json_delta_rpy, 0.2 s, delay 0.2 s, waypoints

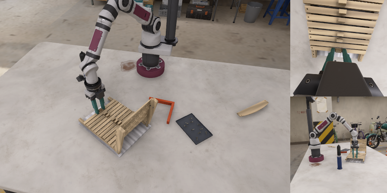R 413 -160 48, 0 2 -100, 89 -46 -1, 26. Camera 993 191 765, -69 -16 -70, -22 98 -1

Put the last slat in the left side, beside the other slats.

{"arm": {"position": {"x": -2.0, "y": 7.8, "z": 16.4}, "rotation": {"roll": -0.3, "pitch": 0.7, "yaw": -0.4}}}
